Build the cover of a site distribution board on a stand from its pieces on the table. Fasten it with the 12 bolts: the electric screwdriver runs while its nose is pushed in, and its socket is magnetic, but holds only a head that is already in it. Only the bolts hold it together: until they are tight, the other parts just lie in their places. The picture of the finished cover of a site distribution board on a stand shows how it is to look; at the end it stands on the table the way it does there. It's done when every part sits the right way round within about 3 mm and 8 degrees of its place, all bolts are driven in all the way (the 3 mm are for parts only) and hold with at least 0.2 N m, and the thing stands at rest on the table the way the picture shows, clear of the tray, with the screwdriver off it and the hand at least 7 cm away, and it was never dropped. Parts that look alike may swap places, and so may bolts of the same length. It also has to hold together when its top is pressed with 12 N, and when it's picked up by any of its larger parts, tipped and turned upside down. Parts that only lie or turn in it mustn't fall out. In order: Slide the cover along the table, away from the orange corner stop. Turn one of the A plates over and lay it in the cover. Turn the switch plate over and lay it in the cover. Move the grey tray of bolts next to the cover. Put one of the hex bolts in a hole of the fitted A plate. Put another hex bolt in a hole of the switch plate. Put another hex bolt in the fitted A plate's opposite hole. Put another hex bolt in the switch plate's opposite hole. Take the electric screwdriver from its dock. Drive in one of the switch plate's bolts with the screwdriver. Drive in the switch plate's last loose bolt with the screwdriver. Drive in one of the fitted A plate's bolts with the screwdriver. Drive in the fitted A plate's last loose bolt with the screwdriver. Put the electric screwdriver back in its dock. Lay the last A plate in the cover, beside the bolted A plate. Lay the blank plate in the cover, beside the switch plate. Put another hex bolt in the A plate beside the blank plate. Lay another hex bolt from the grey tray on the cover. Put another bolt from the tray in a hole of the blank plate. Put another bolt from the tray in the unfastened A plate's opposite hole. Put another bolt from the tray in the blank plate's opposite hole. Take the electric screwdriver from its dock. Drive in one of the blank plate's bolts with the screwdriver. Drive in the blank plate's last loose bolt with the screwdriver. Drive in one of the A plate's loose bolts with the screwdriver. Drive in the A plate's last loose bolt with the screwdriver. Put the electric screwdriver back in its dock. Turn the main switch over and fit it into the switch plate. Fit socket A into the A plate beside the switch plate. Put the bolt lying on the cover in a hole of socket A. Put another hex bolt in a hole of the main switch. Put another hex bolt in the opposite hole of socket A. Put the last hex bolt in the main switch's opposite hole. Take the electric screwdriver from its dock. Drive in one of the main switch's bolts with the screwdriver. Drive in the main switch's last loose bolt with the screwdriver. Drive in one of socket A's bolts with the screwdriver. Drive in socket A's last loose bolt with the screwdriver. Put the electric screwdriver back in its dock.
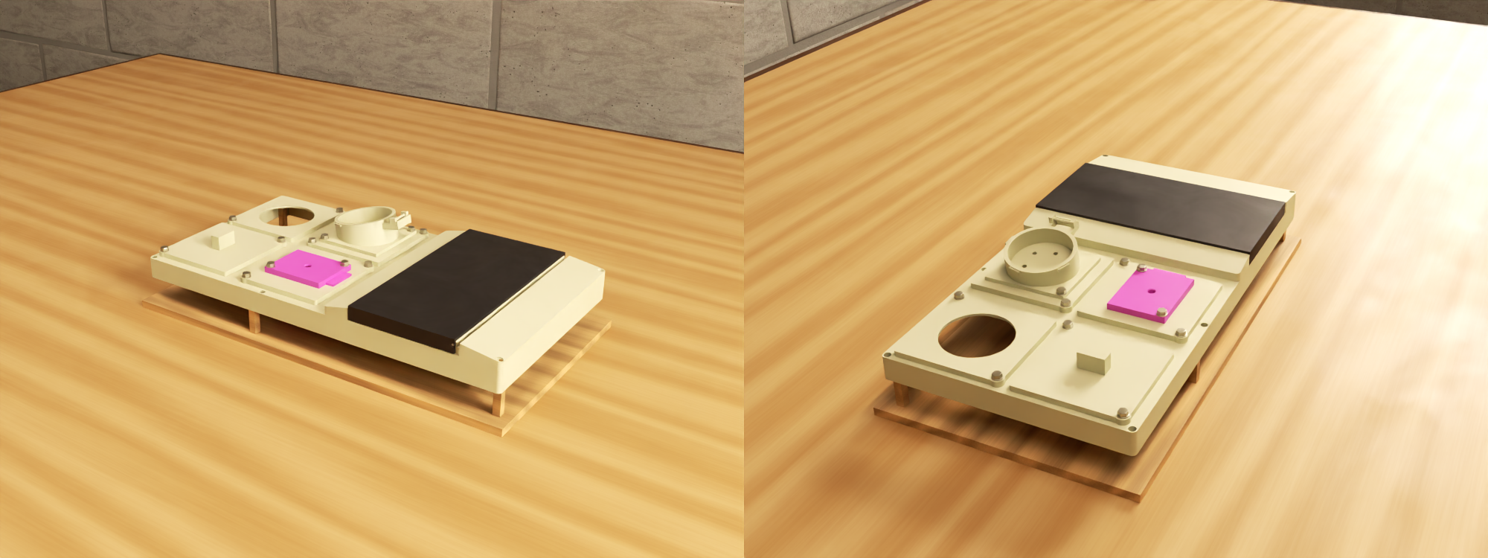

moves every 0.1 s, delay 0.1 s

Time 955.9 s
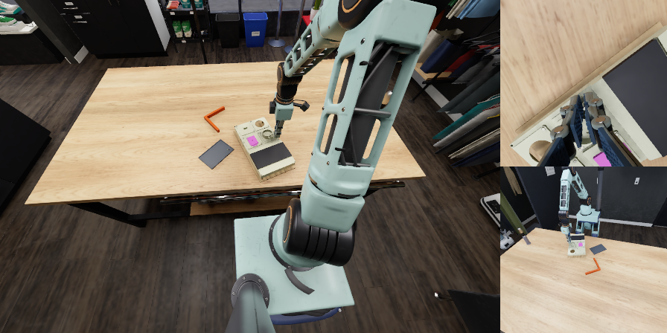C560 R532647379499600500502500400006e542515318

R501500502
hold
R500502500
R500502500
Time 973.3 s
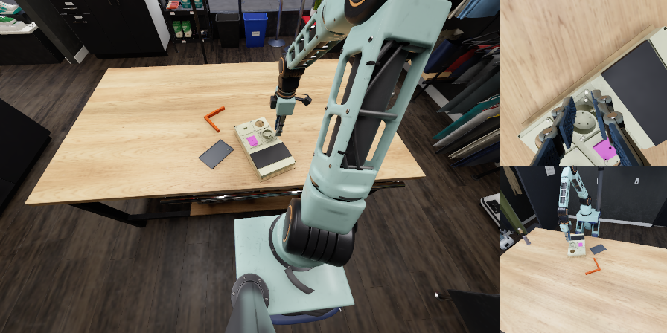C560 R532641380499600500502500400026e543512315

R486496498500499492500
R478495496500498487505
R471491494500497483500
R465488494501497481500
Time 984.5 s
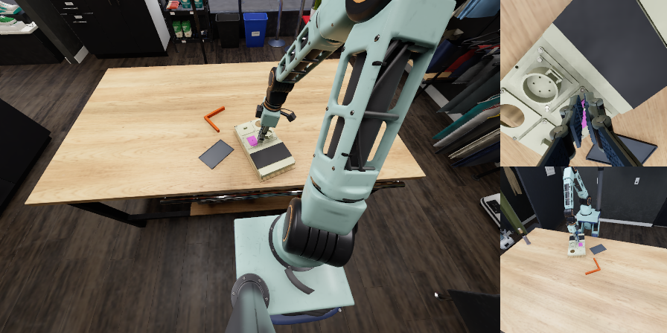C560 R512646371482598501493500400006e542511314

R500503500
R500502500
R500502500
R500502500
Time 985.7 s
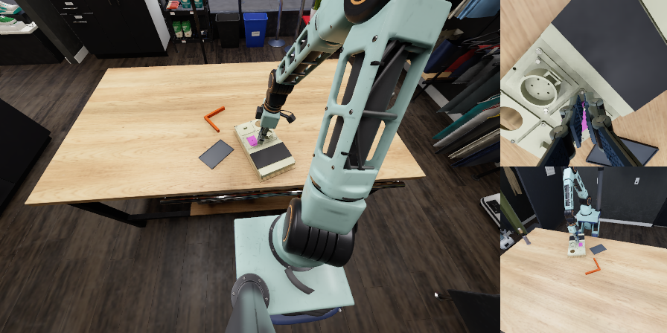C560 R512648371482598501493500400006e542512315

R500501500
R500501501
R499501501
R499501500
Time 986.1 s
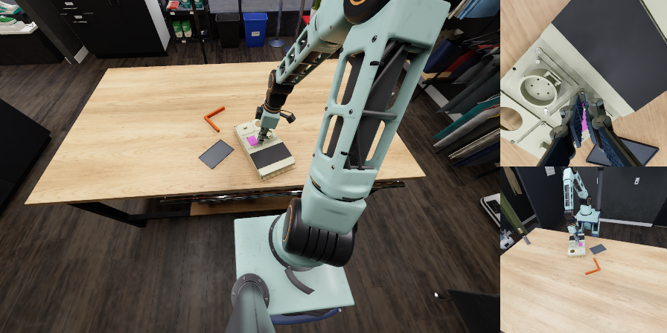C560 R512648371482598501493500400006e543512315

R499501500
R499501499
R500502499
hold
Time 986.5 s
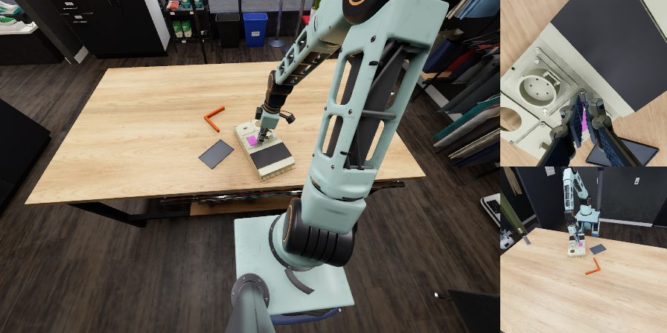C560 R512648370482598501493500400006e542512315

R502501500
R502501500
hold
R501501501
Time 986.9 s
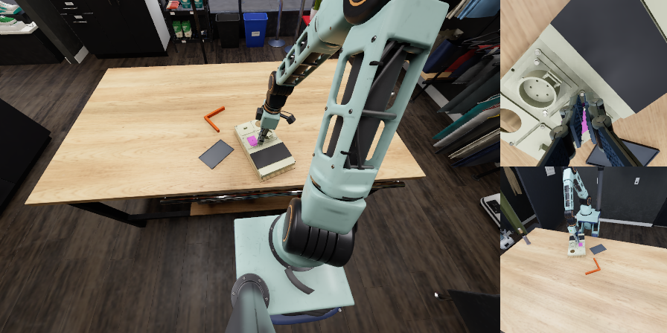C560 R513649370482598501493500400006e543513316

R500501501
R500501501
R499501501
R500502500
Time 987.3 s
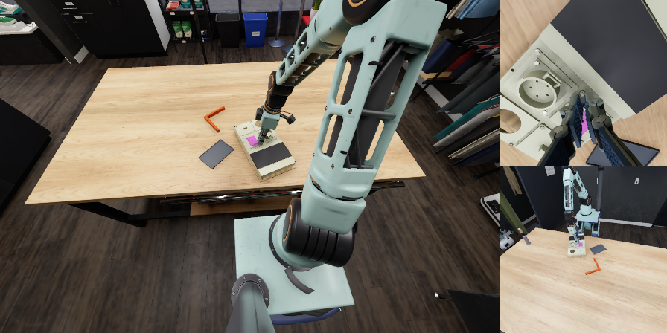C560 R512649371482598501493500400006e543513316

R500501500
hold
hold
hold
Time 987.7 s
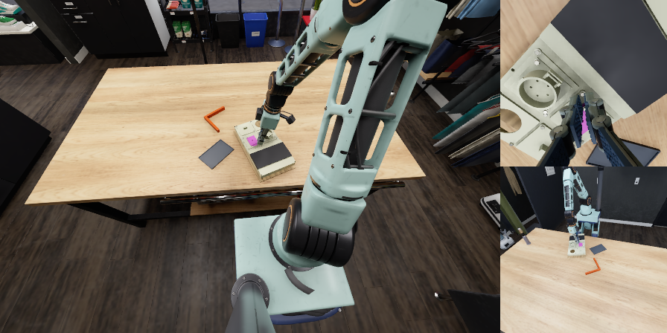C560 R512649371482598501493500400006e543513316

hold
hold
hold
hold
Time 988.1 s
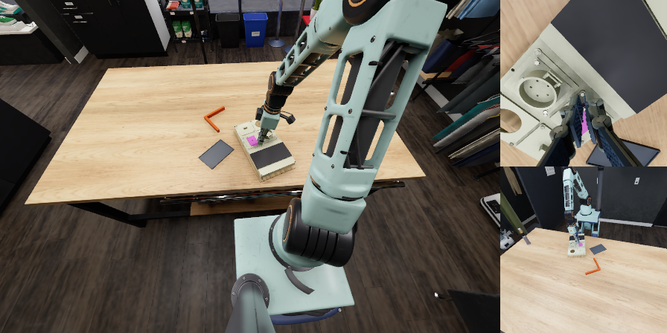C560 R512649371482598501493500400006e543513316

hold
hold
Re508502501
hold
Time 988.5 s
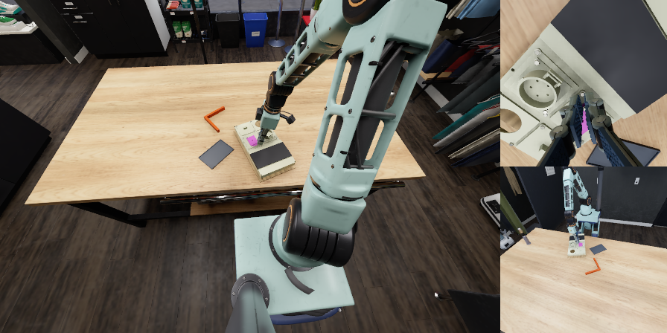C560 R512649371482598501493500400006e543513316

hold
hold
hold
hold
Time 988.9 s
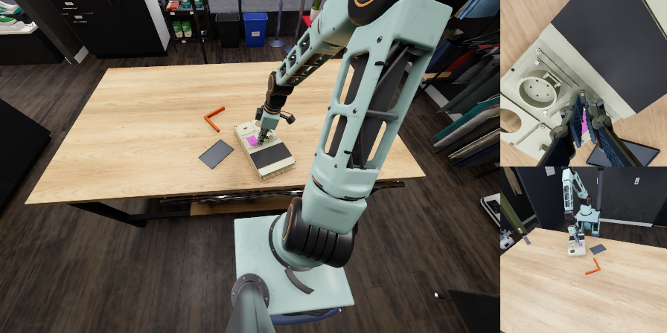C560 R512649371482598501493500400006e545513316

hold
hold
hold
hold
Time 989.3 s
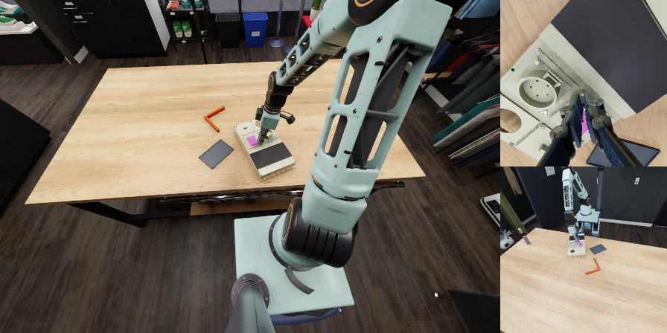C560 R512649371482598501493500400006e545513316

hold
R500501500500500500505
hold
hold
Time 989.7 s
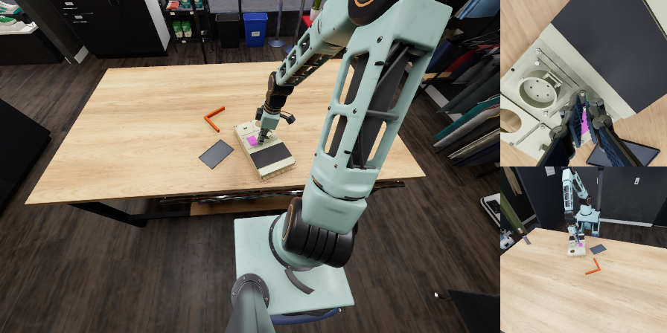C560 R512649371482598501493500400012e545513316

hold
R500499500500500500507
R500495500
R500490499500500500507
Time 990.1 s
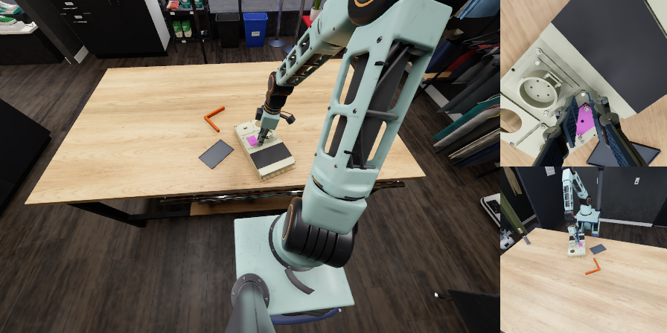C560 R512649371482598501493500400018e545513316

R500488499
R499489499
R499493500
hold
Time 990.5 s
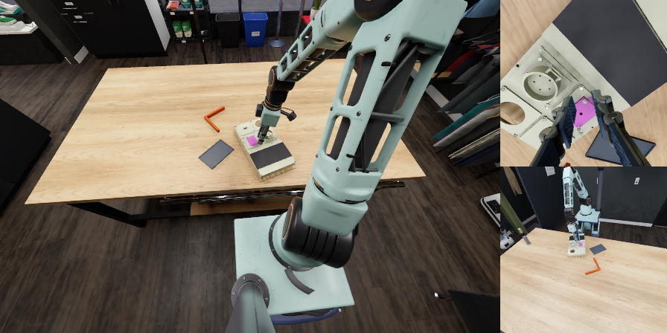C560 R512644370482598501493500400027e544511313

hold
hold
hold
hold
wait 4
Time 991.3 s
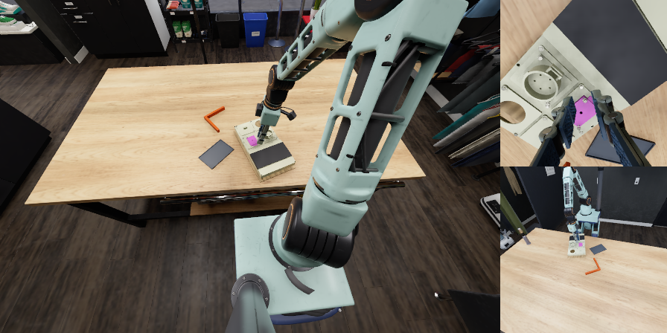C560 R512644370482598501493500400027e544511313

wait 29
R500499500
R501496500
R503492500500501500504
R506487501500504500500
R513485502499509499506
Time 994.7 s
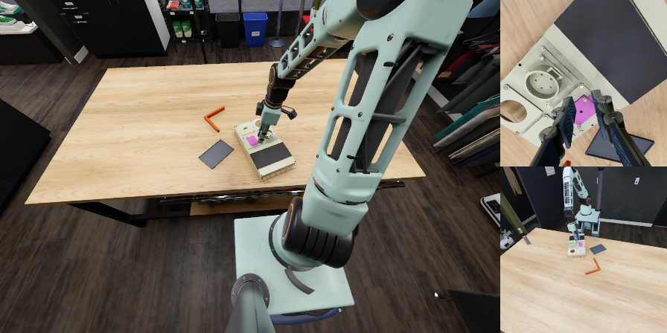C560 R513642370482598502492500400028e544510311

R524489504499517498500
R534494505499524498509
R541498506499528498500
R543499506499530498506
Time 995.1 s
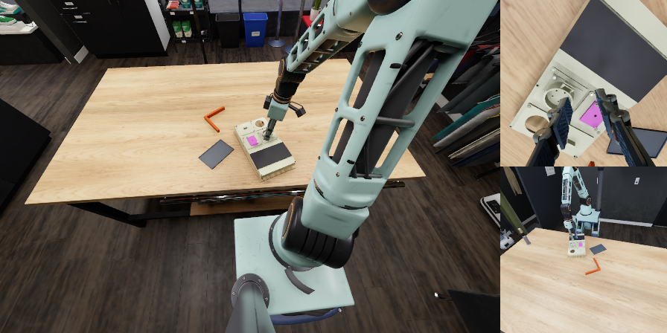C560 R522638372485599504469500405043e545507307

R545500507498531497500
R546499507498532497506
R546499507498532497500
R544499506498531498506
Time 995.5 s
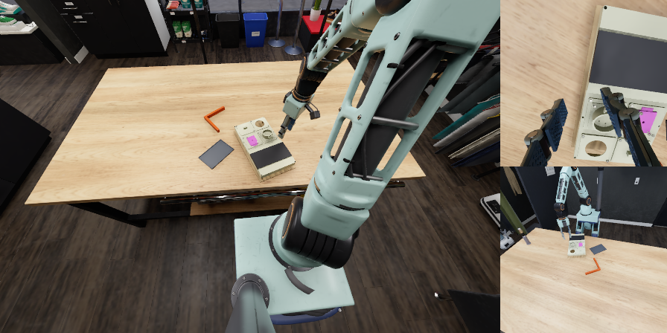C560 R542637375491599508429499430058e546507306

R543499507498530498500
R544499506497531498503
R544500505497531499500
R544501505497531499500
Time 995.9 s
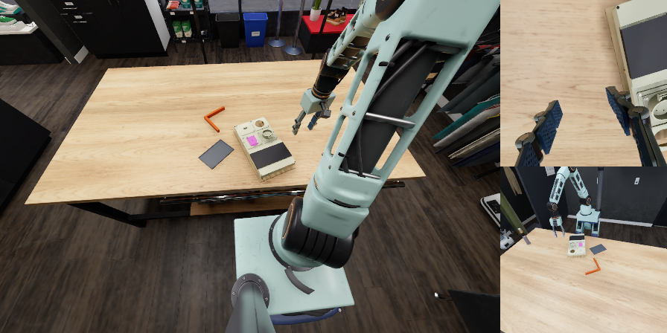C560 R561637379497600507405499469069e548509309

R543501506497531499500
R542500506498530499500
R541499506498528500500
R534498505498524500500
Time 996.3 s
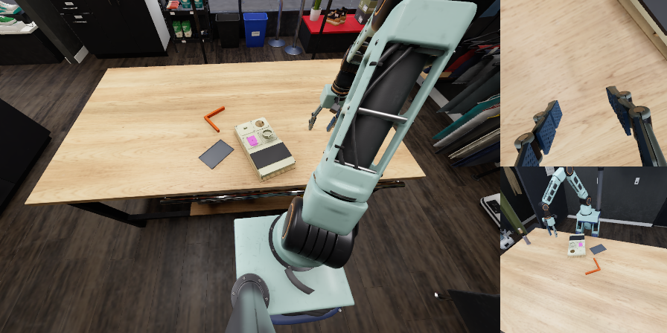C560 R578637381500600503401499511069e551514315

R523499505499517500505
R512500503499509499500
R506501501500504499500
R501500501500501500496
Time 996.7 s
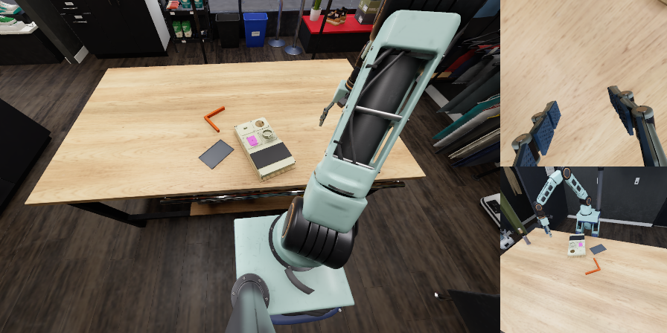C560 R591637383500600500409499542073e555518319

hold
hold
hold
hold
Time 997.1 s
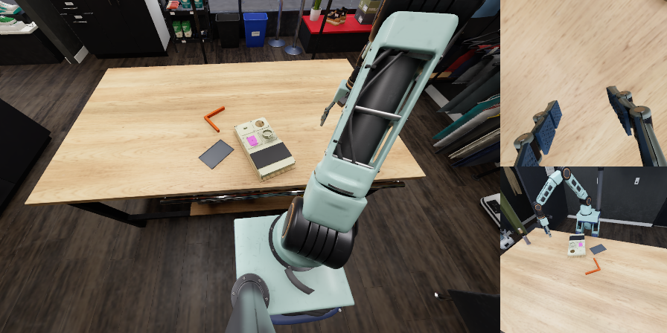C560 R592637383500600500410500544070e555518319

hold
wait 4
B500497500
B500492500
B500487500
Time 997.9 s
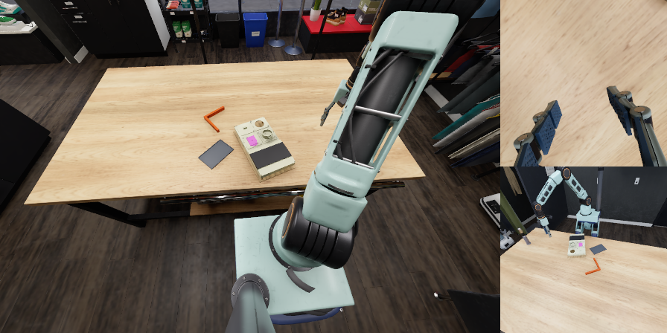C560 R592636383500600500410500543070e555518319

B500482501
B500477501
B500472501
B500469501
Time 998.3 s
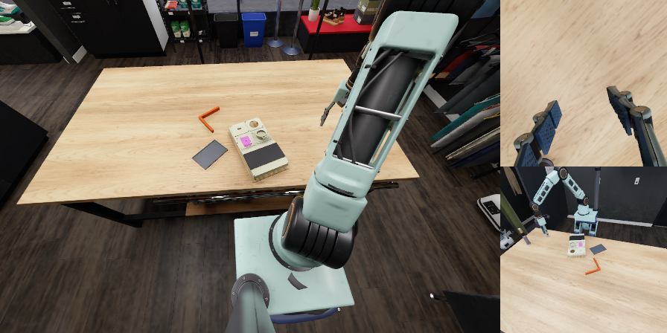C560 R592636383500600500410500543070e553518319

B500467501
B500465501
B500464501
B500464501
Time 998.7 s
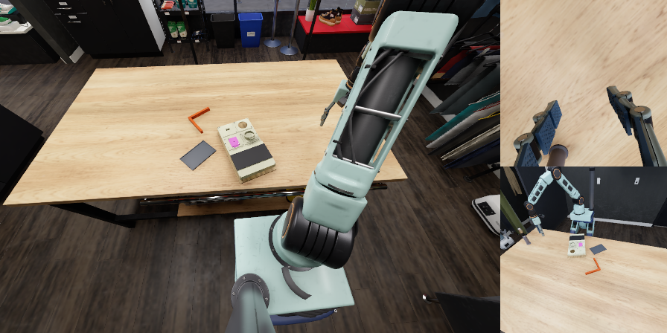C560 R592637383500600500410500543070e553518319

B501465501
B501467501
B500469501
B500473501
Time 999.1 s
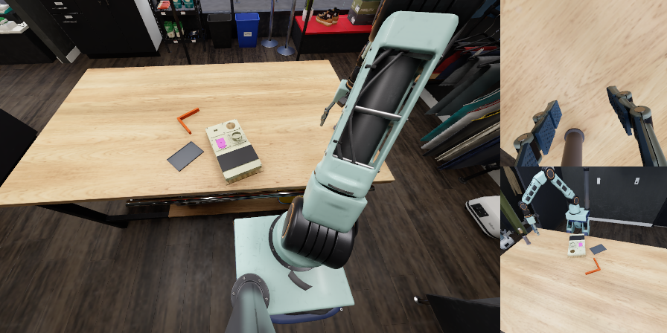C560 R592637383500600500410500543070e553518319

B500476501
B500481500
B500487500
B500492500
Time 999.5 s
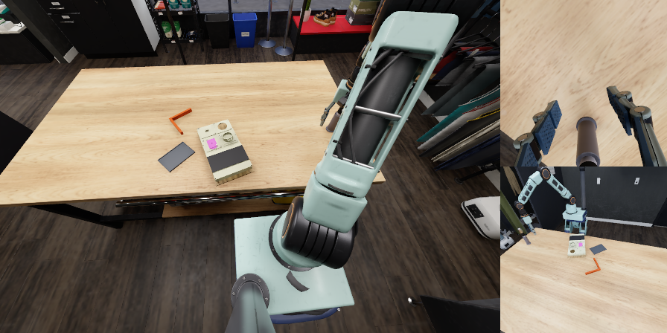C560 R592637383500600500410500543070e554518319

hold
hold
hold
hold
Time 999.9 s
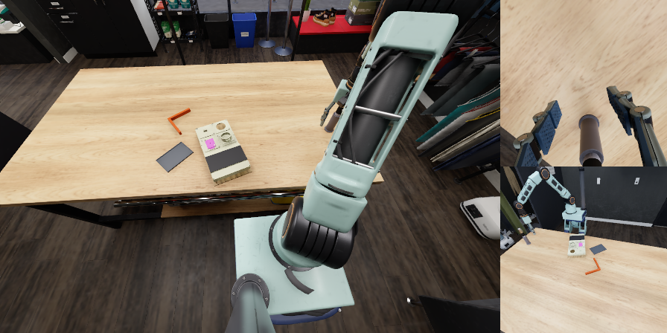C560 R592637383500600500410500543070e555518319

hold
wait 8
R500499500
R500494500
R500486501
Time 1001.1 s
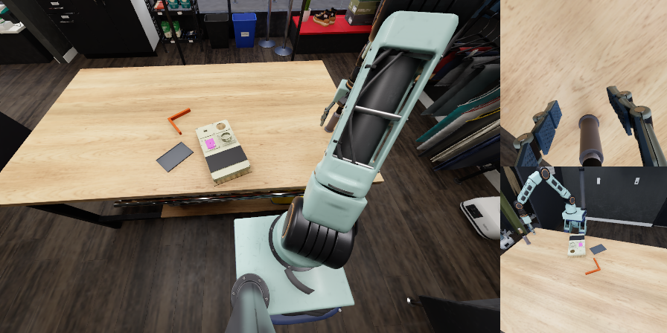C560 R592636383500600500410500543070e555518319

R501474502
R502465503
R503459504
R503456505
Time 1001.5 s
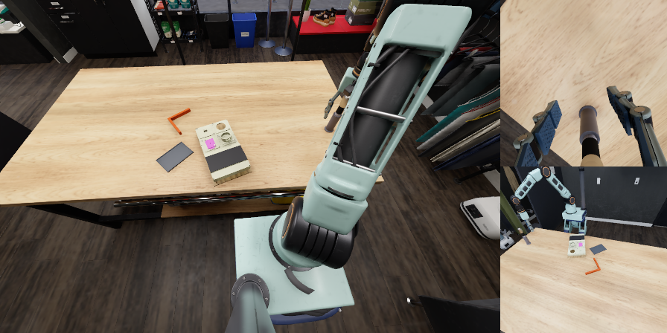C560 R592624384500600500410500543070e553515316

R503453505
R503455505
R503456506
R504459508
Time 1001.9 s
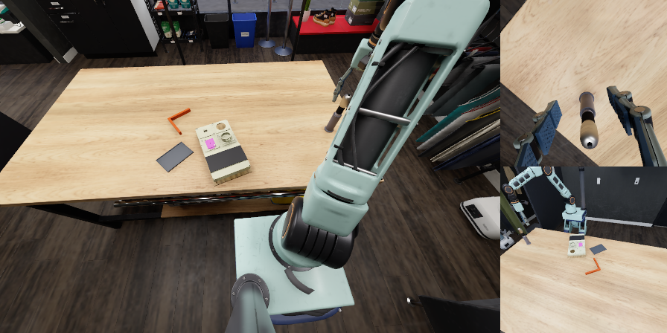C560 R594604387500600500410500543070e552512312

R506465513
R509475519
R513490524
R514504526
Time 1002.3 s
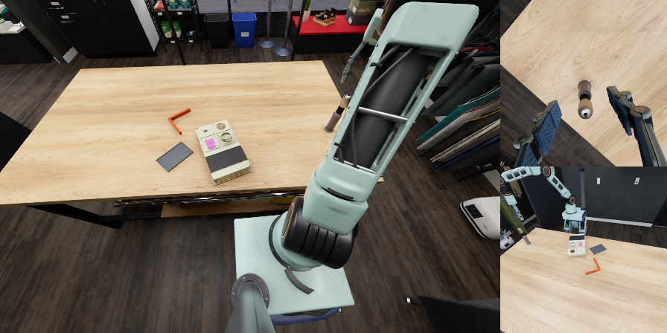C560 R597590393500600500410500543070e554514315

R512521522
R508531517
R507532513
R506528511501501499500
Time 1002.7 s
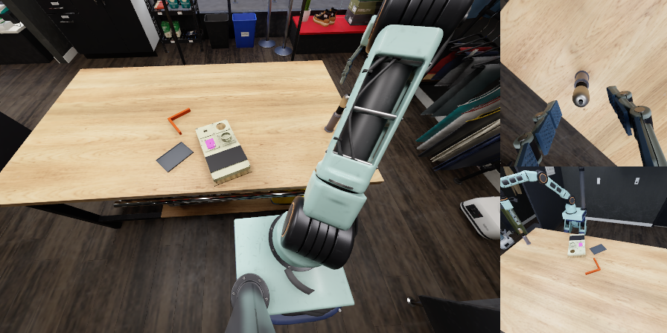C560 R601599402500600499410500543070e559524324

R505517509
R503509506
R502503503
hold
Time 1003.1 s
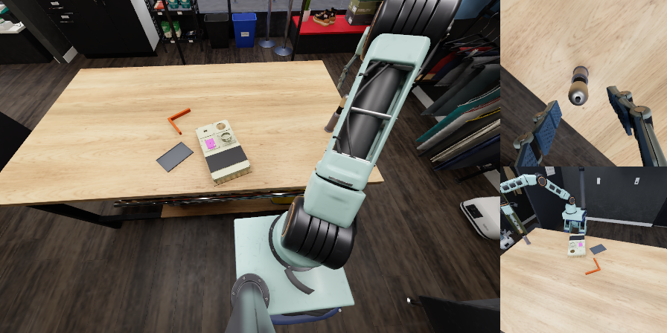C560 R603605405500600500410500544070e561529328

hold
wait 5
R502505499
R503510498
R505518497
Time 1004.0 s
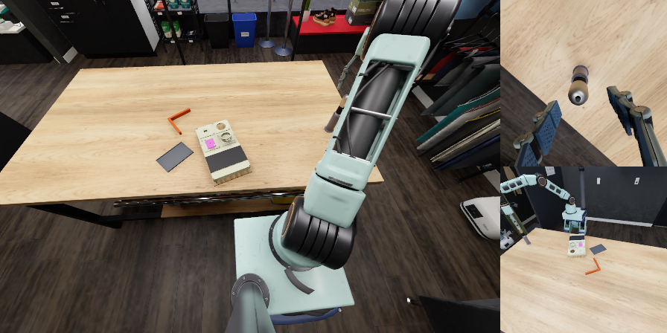C560 R603606405501600500410500544070e561529328

R506524498500500500494
R504529499
R501533499500499500492
R499535499
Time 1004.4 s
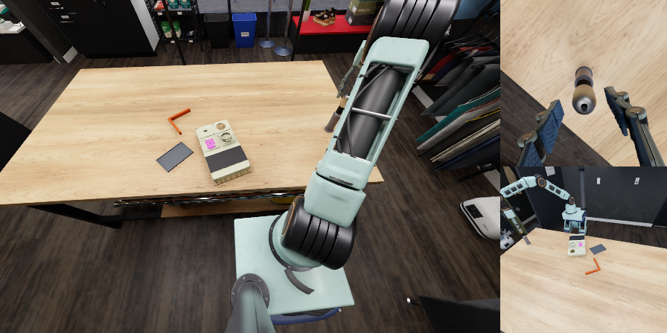C560 R606616404500600500410500544064e562531329

R499534499500500500496
R499530500
R499524500
R499516500
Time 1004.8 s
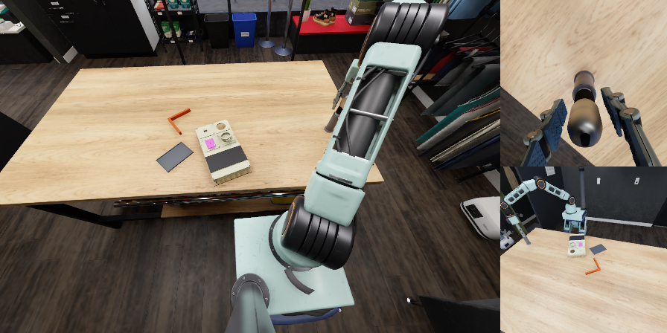C560 R605631404500600500410500544054e563534331

R500508500
R500503500
R500501500500500500503
hold
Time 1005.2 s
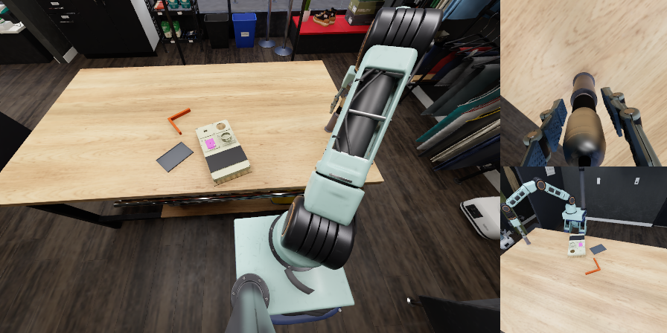C560 R605635404500600500410500544054e563536332

hold
R500500500500500500496
hold
hold
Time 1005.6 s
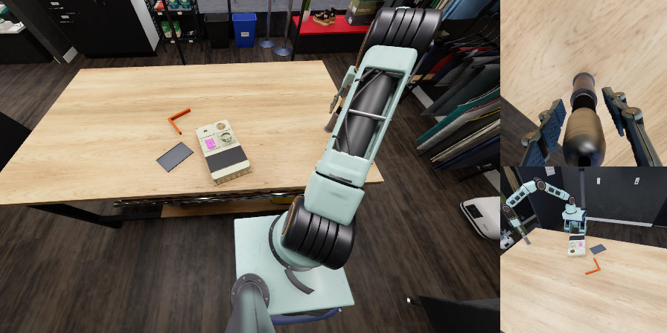C560 R605635404500600500410500544056e563536332

hold
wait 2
R500500500500500500468
hold
hold
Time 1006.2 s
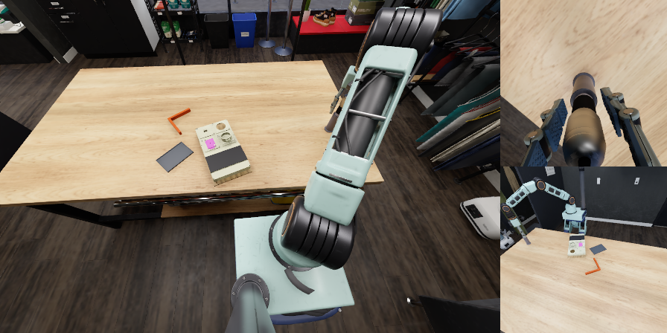C560 R605636404500600500410500544052e563536332

hold
hold
hold
hold
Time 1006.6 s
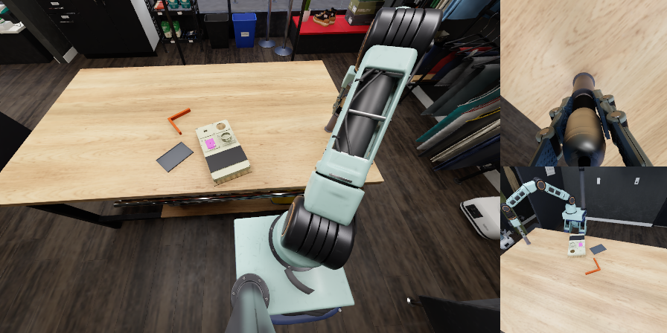C560 R605635404500600500410500544031e563536332

hold
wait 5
R500498500
R500492500
R500483499
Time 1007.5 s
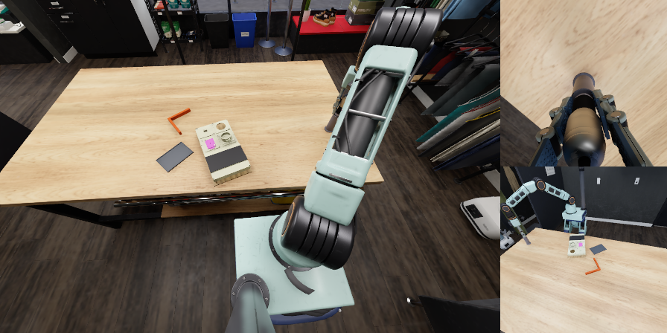C560 R605635404500600500410500544031e563536332

R500470499
R500464500
R500462500
R499462500
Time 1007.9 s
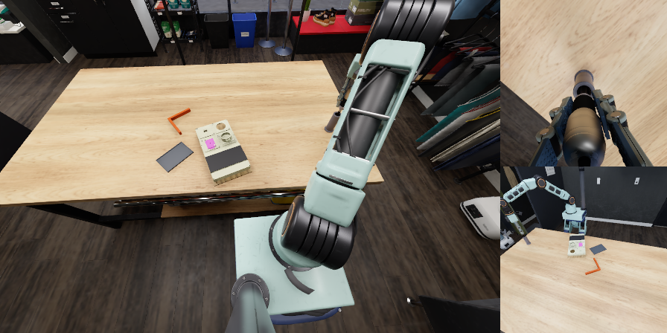C560 R605623404500600500410500544031e562532330

R497464497500499500500
R490470495500496500500
R478482493500492500500
R466493491500488500500
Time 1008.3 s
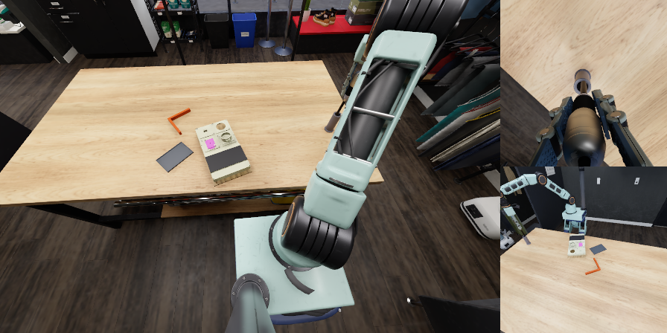C560 R602609402500600500408500540031e560527326

R458500490500485500500
R455502490500484500500
R454502489499483500500
R454502488499483500500
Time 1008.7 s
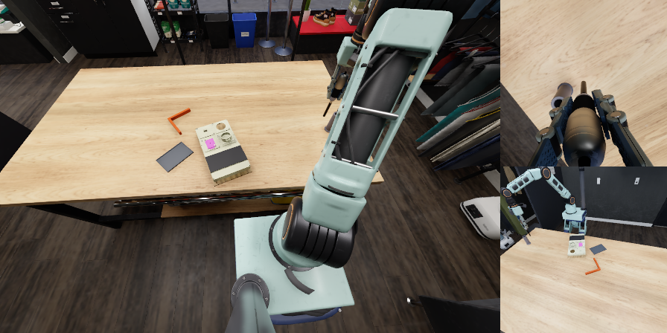C560 R584609398501600501402501519031e552517319

R456502489500484500500
R456503489500484501500
R456503489499484501500
R456502489499484500500
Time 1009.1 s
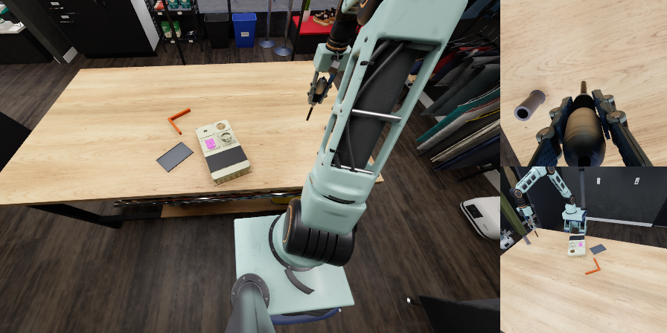C560 R564611393500600501400501493031e544511313

R456502489500484500500
R455503489500484501500
R455503489499484501500
R455503490499484500500
